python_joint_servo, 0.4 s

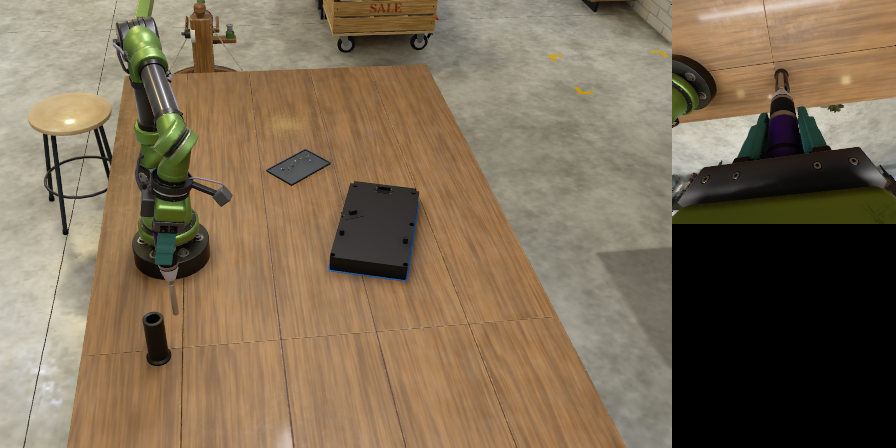R joints 54 -5 -23 108 -42 94 74, 17 -309 1029, -19 -2 -98, 7 -100 1, 38. Camera 143 -1389 1902, 13 78 -61, 99 -14 3
arm.servo_j([0.939, -0.090, -0.408, 1.884, -0.725, 1.636, 1.292])
arm.gripper.move(0.038)

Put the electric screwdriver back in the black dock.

arm.servo_j([0.993, -0.110, -0.471, 1.902, -0.734, 1.620, 1.249])
arm.gripper.move(0.000)
